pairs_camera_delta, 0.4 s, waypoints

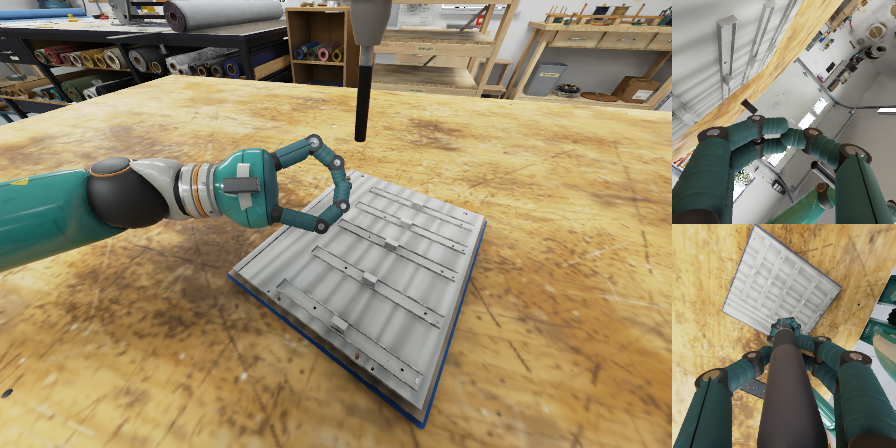R 24 -183 131, -2 72 69, -2 69 -72, 21, tips 0 -19 143, 12 20 146, -12 19 146. L 17 -47 274, 98 -7 17, -6 -100 -5, 0, tips 0 5 129, 12 -4 130, -12 -4 130. Base. Head 15 45. Camera 276, 0 -71 -71

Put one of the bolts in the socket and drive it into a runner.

R: position x=+0 y=-1 z=-1 grip=-15 thumb thumb_x=+0 thumb_y=+23 thumb_z=-11 index index_x=+0 index_y=-21 index_z=-8 middle middle_x=+0 middle_y=-18 middle_z=-7 | L: position x=+15 y=+1 z=-1 rotation rx=+0.0 ry=+0.7 rz=-0.6 thumb thumb_x=+0 thumb_y=-1 thumb_z=-1 index index_x=+0 index_y=+1 index_z=-1 middle middle_x=+0 middle_y=+2 middle_z=-1 | base forward=+0 left=+0 turn_left=+0.0 | head pan=-0.1 tilt=+0.0
